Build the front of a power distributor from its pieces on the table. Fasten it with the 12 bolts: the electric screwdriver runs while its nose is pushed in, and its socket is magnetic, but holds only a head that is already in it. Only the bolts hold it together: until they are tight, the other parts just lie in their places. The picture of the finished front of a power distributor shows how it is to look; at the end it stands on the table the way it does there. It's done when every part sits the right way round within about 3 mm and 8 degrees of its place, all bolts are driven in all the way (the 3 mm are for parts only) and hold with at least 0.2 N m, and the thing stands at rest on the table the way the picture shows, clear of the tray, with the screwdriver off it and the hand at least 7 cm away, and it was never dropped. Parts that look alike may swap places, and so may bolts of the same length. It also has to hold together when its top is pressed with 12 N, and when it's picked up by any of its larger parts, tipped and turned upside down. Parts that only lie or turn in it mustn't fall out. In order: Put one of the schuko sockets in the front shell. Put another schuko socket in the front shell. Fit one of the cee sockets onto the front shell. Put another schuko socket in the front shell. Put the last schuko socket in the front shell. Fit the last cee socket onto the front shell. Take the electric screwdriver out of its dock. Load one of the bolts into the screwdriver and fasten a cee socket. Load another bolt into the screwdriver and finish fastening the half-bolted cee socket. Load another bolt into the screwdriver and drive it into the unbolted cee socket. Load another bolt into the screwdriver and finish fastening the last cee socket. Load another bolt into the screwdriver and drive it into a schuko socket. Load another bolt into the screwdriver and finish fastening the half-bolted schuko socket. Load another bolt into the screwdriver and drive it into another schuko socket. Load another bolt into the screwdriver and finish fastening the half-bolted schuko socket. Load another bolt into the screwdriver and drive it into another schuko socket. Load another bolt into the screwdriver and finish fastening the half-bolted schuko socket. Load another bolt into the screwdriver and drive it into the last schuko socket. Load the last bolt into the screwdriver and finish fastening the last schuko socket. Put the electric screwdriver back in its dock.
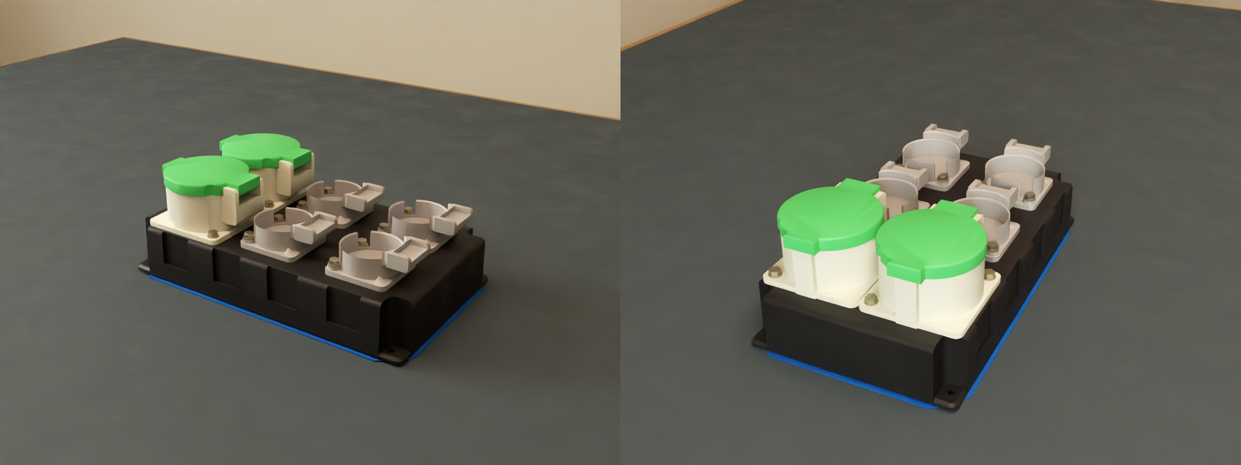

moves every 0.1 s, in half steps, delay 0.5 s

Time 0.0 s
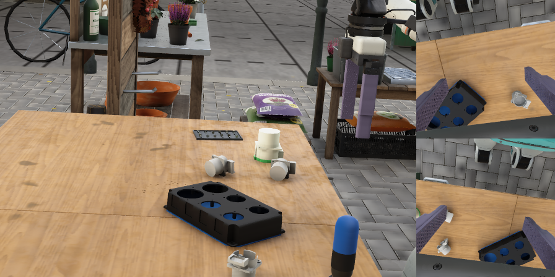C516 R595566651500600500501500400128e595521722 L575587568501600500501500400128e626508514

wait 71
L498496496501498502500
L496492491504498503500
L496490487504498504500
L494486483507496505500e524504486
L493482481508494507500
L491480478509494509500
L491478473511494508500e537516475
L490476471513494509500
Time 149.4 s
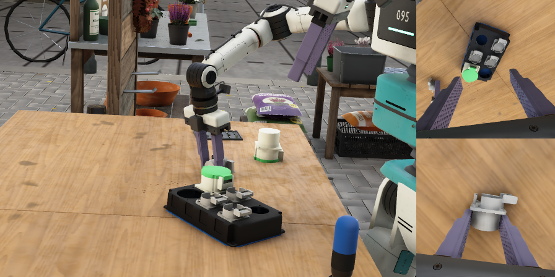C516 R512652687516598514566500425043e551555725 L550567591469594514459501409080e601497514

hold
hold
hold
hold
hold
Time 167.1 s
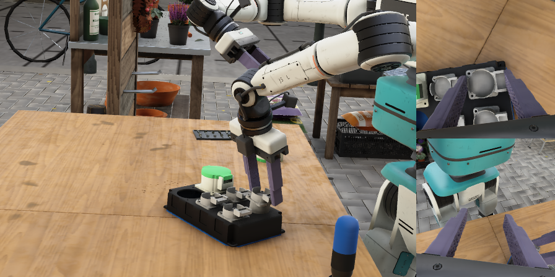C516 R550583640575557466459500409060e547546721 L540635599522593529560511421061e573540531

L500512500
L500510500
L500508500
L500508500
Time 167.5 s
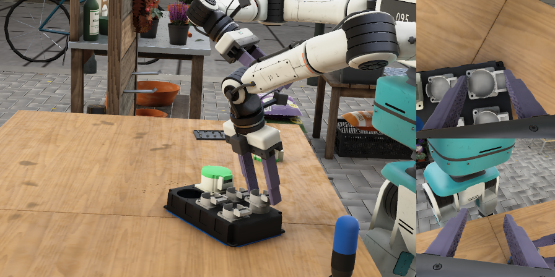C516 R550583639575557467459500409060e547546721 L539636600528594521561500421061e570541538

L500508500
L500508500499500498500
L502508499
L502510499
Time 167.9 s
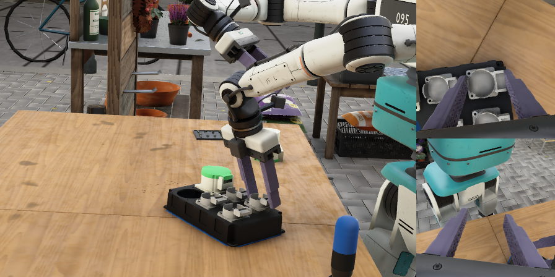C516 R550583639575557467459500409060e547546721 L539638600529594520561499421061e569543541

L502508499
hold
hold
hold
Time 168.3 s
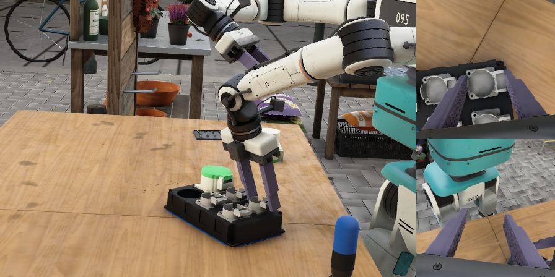C516 R550583639575557467459500409060e547546721 L539640600529594520561498421061e569544541

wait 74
L500506500500500500515
L500506500500500500508
hold
hold
hold
hold
L499496498
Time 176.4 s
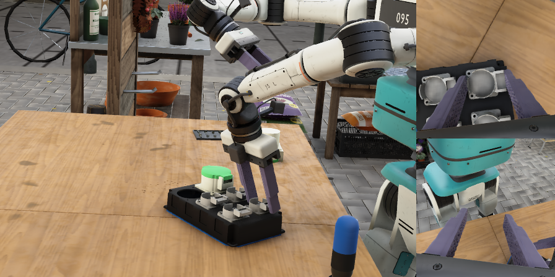C516 R550583639575557466459500409060e547546721 L539641600529594520561499421061e569545541

L496490497
L494478496e499482503
Re499500498 L491466495
L490458494
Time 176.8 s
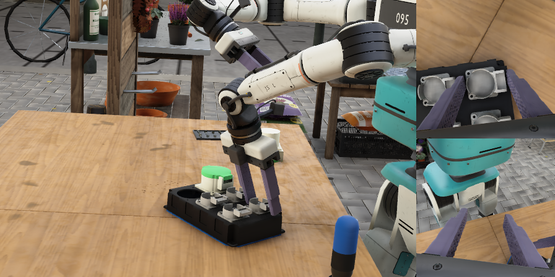C516 R550583639575557466459500409060e547546721 L539642600529594520561498421069e569545541

L488454490
L487444491e502466499
Re500500500 L493444495
L496450497
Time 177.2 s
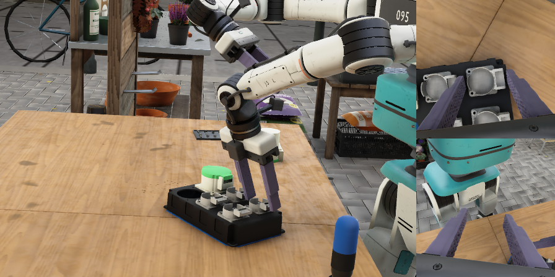C516 R550583639575557466459500409060e547545721 L538638599529594520561498421069e569543541

L497462499
L500482500
hold
L499498498
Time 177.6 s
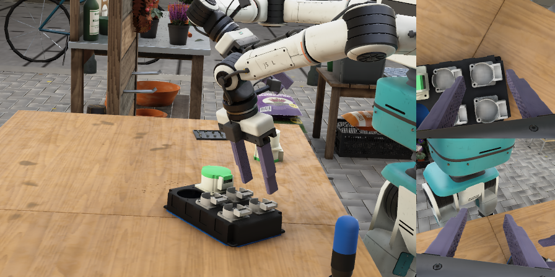C516 R550584639575558466459500409060e547547721 L536628597529594520561499421069e570538540

hold
hold
hold
hold
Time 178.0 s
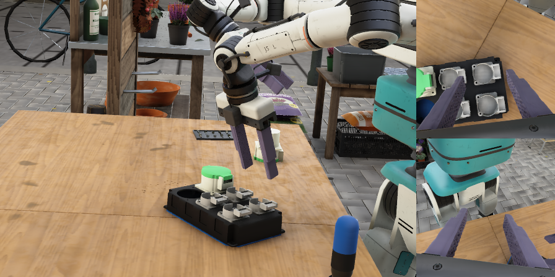C516 R550584639575557467459500409060e547546721 L535621597529594520561498421069e570532539

R499500498500498500500 L501500497 B496500507
R498500487500496500500 L505500487500496500500 B489500521
R500500473500492500500 L512498470500492500500 B479499537
R500498460500488500500 L516498456500488500500 B471499551
R502498459500488500500 L520500454500488500500 B466498562
R502500463501490502500 L519500462500490500500 B464498567
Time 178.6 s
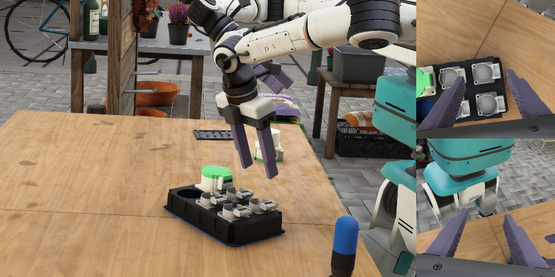C516 R550583639575557467459500409060e547546721 L535620597529594520561498421069e570532539

R504500476501492502500 L514500473500492500500 B463498567
B466498562
R500500504498502501500 L498500505500502500500 B471498554
R491502518497506499500 L487500518499506498500 B478499541
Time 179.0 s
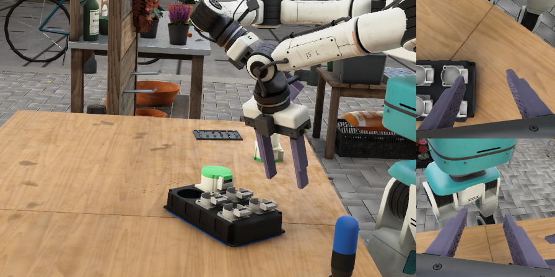C516 R558583625580557482478500403060e542547706 L552620581525594525575498434069e590531529

R487502529499510498500 L476500528499508498500 B487500525
R487500538500512500500 L469502536500512500500 B495500511
R488502535500510500500 L472502534500512500500 B495500512
R492502515 L486500516 B490499525
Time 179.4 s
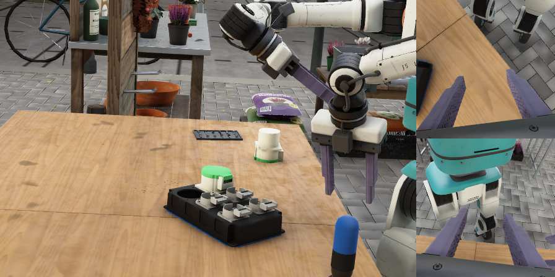C516 R575583610582558502502501400060e541547683 L580620566517594531588499453069e629530521

R505498488502496499500 L512498488500496500500 B483499542
R515498468500490500500 L529500468500490500500 B477499556
R519500462500488500500 L534500465500488500500e537486471 B473499564
R517500471501490502500 L531498476500490500500 B472499567
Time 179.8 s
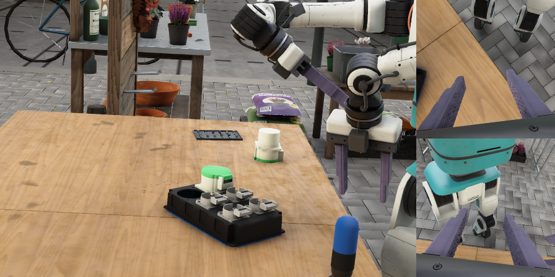C516 R579583614582558501501500400060e543547685 L583621569518593531588499453069e639532528

R511500486 L519498488500494500500 B473498566
R500500496 L505502497 B475498560
R492500506 L489500505500502500500 B480499550
R484500517499506498500 L477500512500506500500 B486500536
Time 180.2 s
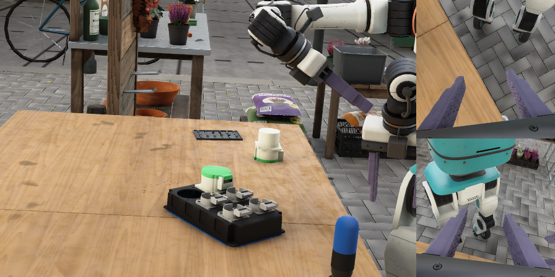C516 R590584604581557515518500402060e543547673 L602621561513593533595498469069e658532529

R478502524499512498500 L464502518500510500500 B492500519
R471502532500514500500 L456502524500512500500 B498500504
R471500537500512500500e483492560 L453500528499514498500 B501500492
R477500529500512500500 L460500522499512498500e450506525 B501500484
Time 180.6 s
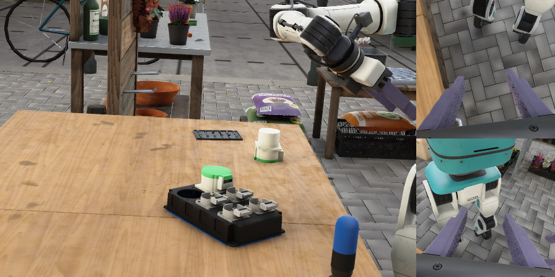C516 R608583596575558533540501408060e549547650 L630620556505593535600498491069e693530535

R484500526500510500500 L470500520500510500500 B500500477
R486498522500508500500 L475498517500508500500 B499500470
R487500520500506500500 L478500518500508500500 B499500462
R489500519500506500500 L478500515500506500500 B500500455
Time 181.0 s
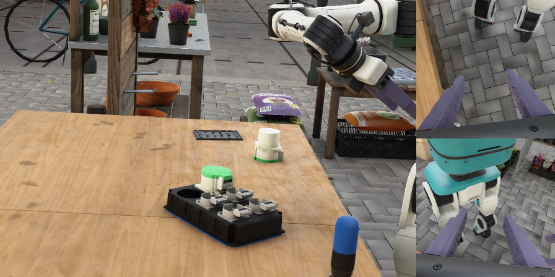C516 R607583601576558530537500407060e549547653 L628620561505594535599499488069e696532542

R492500520500506500500 L481500516500506500500 B500500449
R494500519502506499500 L484500517501506502500 B500500443
R494500519502506499500 L486500516499506503500 B500500437
R495500518500506500500 L487500515498506501500 B500500432
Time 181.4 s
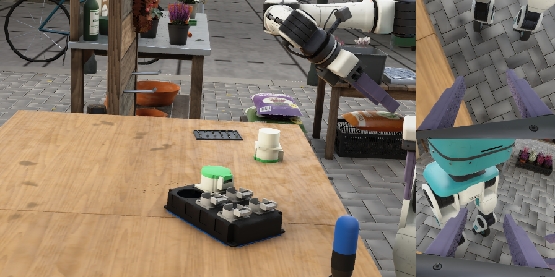C516 R600583612580558518523500403060e547546672 L614620570512593534596498473069e680534547

R496500515 L489502514 B500500428
R498500514500504500500 L491500513500504500500 B500500425
R499500512 L492500511 B500500422
R500500509500502500500 L495500512500504500500 B500500419
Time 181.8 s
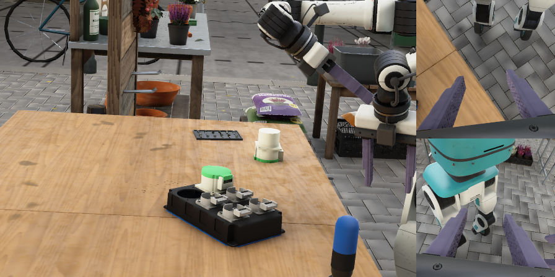C516 R593583630582558502502501400060e552546699 L598620586518593531589498454069e659536552

R500500509500502500500 L496500511 B500500418
R501500506 L497500508 B500500417
R502500504500502500500 B500500417
B500500418
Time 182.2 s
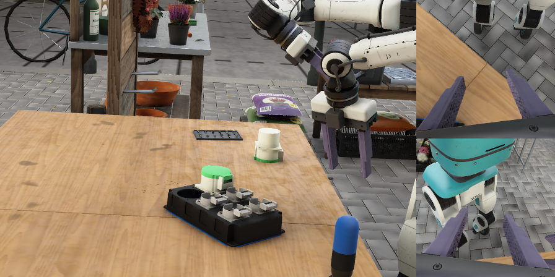C516 R590583654579558481476500403060e567546731 L583620609526593525574498433069e636537564

R499500498 L499500498501500502500 B500500420
R498500496500498500500 L500500496e500490496 B500500423
R497500495 L501500493 B500500426
R496500493500498500500 L500500491500498500500 B500500429
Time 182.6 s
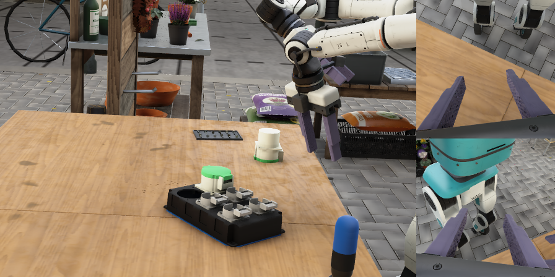C516 R593584678571558460451500413060e591546758 L575620637532593517553498415069e614538581

R496500491500496500500 L497500490500496500500 B500500433
R496498491 L498498487500496500500 B500500439
R492498488500496500500 L496500484500496500500 B500500445
R489500487500494500500 L495500480500494500500 B500500451
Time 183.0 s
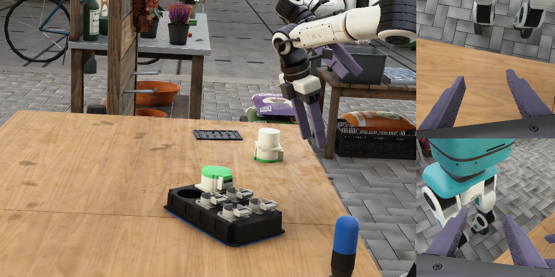C516 R601583698560558444432500427060e619545777 L574621662534593509531498405069e598537599

R489500487500494500500 L495500480500494500500 B500500457
R488500486500494500500 L494500479500494500500 B500500464
R488500484500494500500 L494500479500494500500 B500500472
R486500485500494500500 L490500476500494500500 B500500480
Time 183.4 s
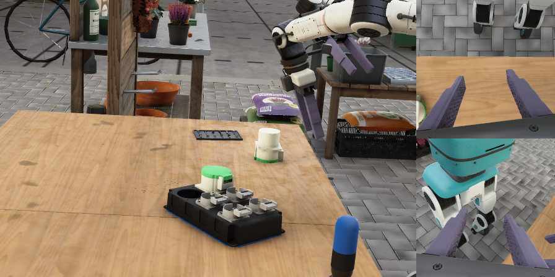C516 R610583711549558435420500440060e643546786 L577620681536593503514498401069e588536615

R485500483500494500500 L492500475502494499500 B500500487
R485500483500492500500 L492500475502492499500
R486500485500494500500 L491500478500492500500
R489500487500496500500 L493500481
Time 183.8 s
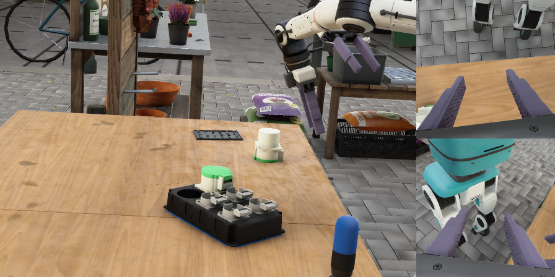C516 R615583717544557431416500446060e656546788 L580620689536593500507498400069e582535623

R494500492500496500500 L496500488500498500500
hold
hold
R500500500 L502500499
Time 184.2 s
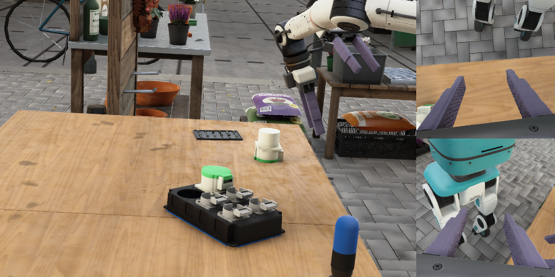C516 R614583716545557432417500444060e655547787 L579620688536593502509498400069e579534620

hold
hold
hold
hold
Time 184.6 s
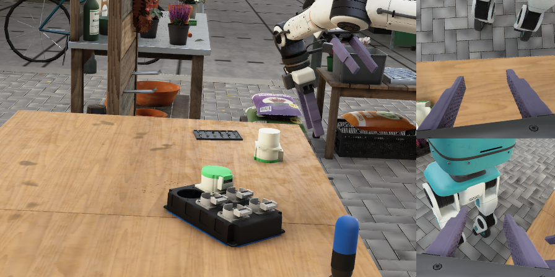C516 R613583714547557433418500443060e652547785 L578621685536593502511498401069e578534617

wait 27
R496502502
R487506502506500504500 L498498496504504500500
R473512504511500508500 L497494490509510500500
R453520510517500512500 L494488483516516501500
R436528516525502514518 L492486479521520501500
R424538518529502519500 L492484475523524502500
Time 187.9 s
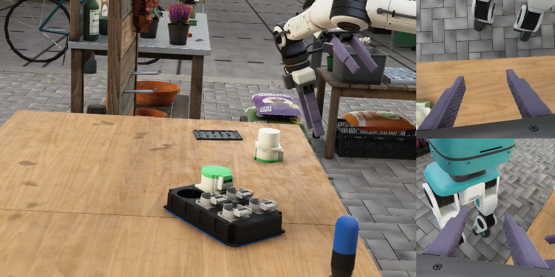C516 R613583714547557433418500443060e652547785 L578621685536593502511498401069e578534617

R419546520533502522500 L494484474526526503531
R417552521533502522500 L493484472527526505500
R417556521533502522500e460486469 L493486472525526505500
R415560522534502523500 L492486475525526505500
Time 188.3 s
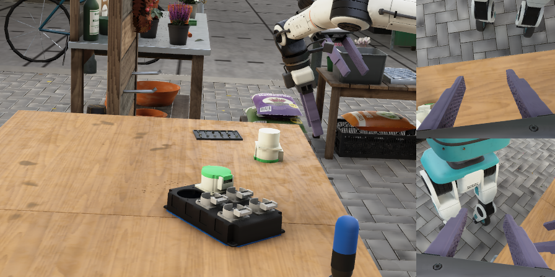C516 R605587716543567439418500443060e648546783 L577619683535593507502507400069e577533612

R415562522532502524500 L492486475526526507500
R416564524531502522500 L493488472524526508500
R418564523531502522500 L493488472524526508500
R423562520529502522500e466502463 L491488473525526510500
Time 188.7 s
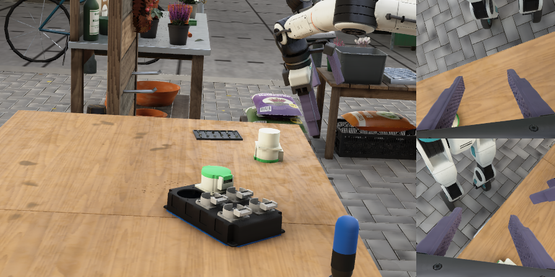C516 R588597720531584456417502444078e638544777 L576615677535592519482526405084e576534598

R431560518526502521500 L491488473525526510500e515512446
R441552516522502518500 L493488472525524510500
R453542514518500513500 L494488474526524512500
R469532509513500509500 L493492472525524514500
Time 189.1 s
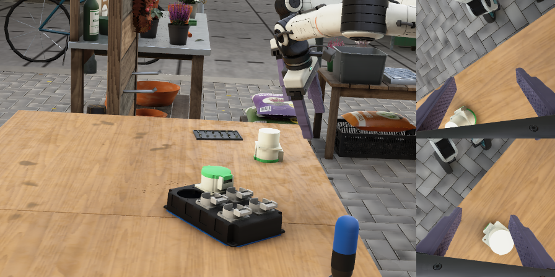C516 R569610725517596478416502445078e629543769 L574613671534589529462541417100e577535585

R481520503508500507500 L491490473525524514500
R491510500 L491490473525524514500
L491490473523522515500
L491492473524522517500
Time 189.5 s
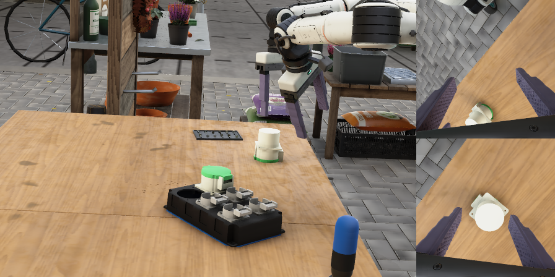C516 R556622729504600495416501446078e623544761 L572610665533585540444552436100e580538573

L491492473525522519500
L493492472525520519500e528508462
L493492472525520519500
R502500499 L493494472523520520500
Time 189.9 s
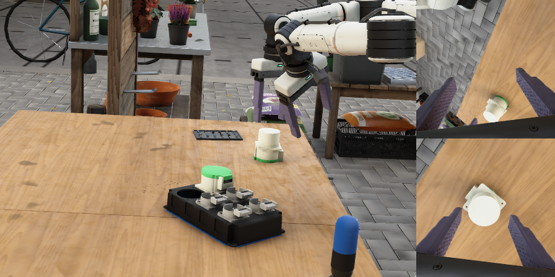C516 R552626730500600500416500446078e621546758 L570608660532581550428555458100e585542562

L491496473523520520500
L489494474524520522500
L491494473525518523500
L491494473523516524500
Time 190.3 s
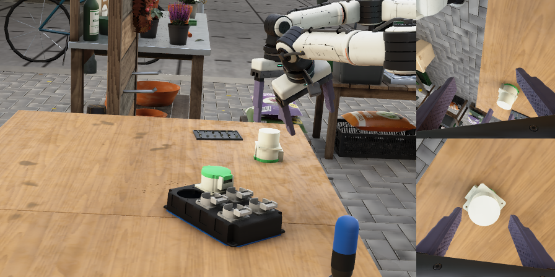C516 R552626730500600500416500446078e621546758 L568606654529575559415549480100e591545553

L490496471523516524500
L490500471523516524500
L491502473521516525500
L492500475520514523500
